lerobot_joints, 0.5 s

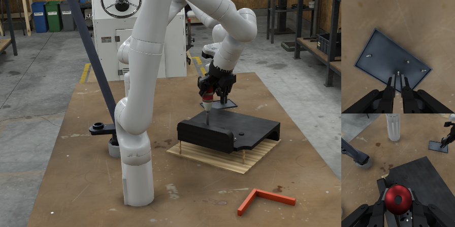R joints 18 15 3 112 -38 69 -58, 318 -77 254, -28 50 -82, 88 48 -1, 37. L joints -51 63 -71 113 71 64 169, 455 393 37, 0 0 -100, 67 74 0, 10. Camera 100 -1606 814, 5 92 -38, 100 -7 -4
{"right_j1.pos": 18.3, "right_j2.pos": 14.6, "right_j3.pos": 3.3, "right_j4.pos": 111.8, "right_j5.pos": -37.8, "right_j6.pos": 68.6, "right_j7.pos": -58.0, "right_grip.pos": 44, "left_j1.pos": -50.6, "left_j2.pos": 63.4, "left_j3.pos": -71.1, "left_j4.pos": 113.4, "left_j5.pos": 70.5, "left_j6.pos": 63.5, "left_j7.pos": 168.7, "left_grip.pos": 12}

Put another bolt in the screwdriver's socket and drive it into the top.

{"right_j1.pos": 18.3, "right_j2.pos": 12.7, "right_j3.pos": 3.4, "right_j4.pos": 110.3, "right_j5.pos": -37.1, "right_j6.pos": 71.0, "right_j7.pos": -59.8, "right_grip.pos": 32, "left_j1.pos": -50.0, "left_j2.pos": 64.3, "left_j3.pos": -70.1, "left_j4.pos": 113.5, "left_j5.pos": 71.9, "left_j6.pos": 62.9, "left_j7.pos": 168.8, "left_grip.pos": 12}
